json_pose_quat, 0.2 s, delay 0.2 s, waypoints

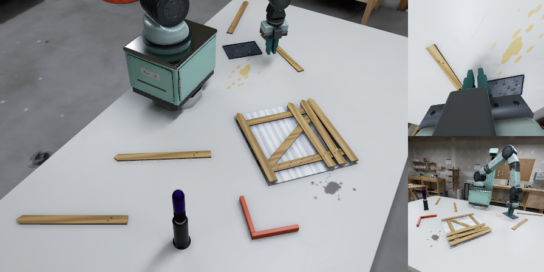R 218 349 70, 0 0 -100, -72 -70 0, 12. Camera 681 -920 958, -36 59 -72, 85 52 0
{"arm": {"position": [0.218, 0.349, 0.070], "rotation": [0.002, -0.921, 0.389, 0.001], "gripper": 0.012}}

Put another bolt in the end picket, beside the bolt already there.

{"arm": {"position": [0.147, 0.390, 0.052], "rotation": [0.002, -0.918, 0.396, 0.000], "gripper": 0.010}}
